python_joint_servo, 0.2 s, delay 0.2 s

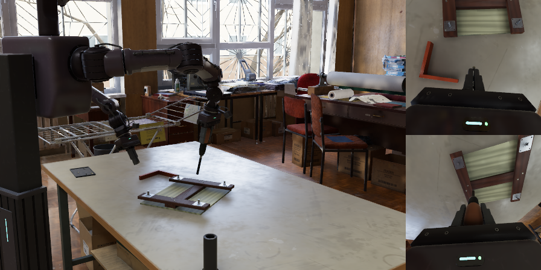R joints 96 45 -113 70 -67 23 26, 576 -297 235, 0 24 -97, -100 -2 -1, 34. L joints 81 29 -121 84 -28 12 -121, 492 28 105, 1 -51 -86, -100 -1 0, 2. Torso joints 833. Base. Camera -931 -1360 651, 80 57 -21, 58 -82 0
right.servo_j([1.677, 0.794, -1.973, 1.227, -1.166, 0.396, 0.455])
right.gripper.move(0.034)
left.servo_j([1.422, 0.500, -2.119, 1.471, -0.484, 0.215, -2.112])
left.gripper.move(0.002)
torso.move(0.833)
base.move(0.000, 0.000, 0.000)

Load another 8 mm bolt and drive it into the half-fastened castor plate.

right.servo_j([1.550, 0.905, -1.816, 1.463, -1.034, 0.425, 0.601])
right.gripper.move(0.001)
left.servo_j([1.421, 0.494, -2.126, 1.464, -0.476, 0.218, -2.110])
left.gripper.move(0.000)
torso.move(0.835)
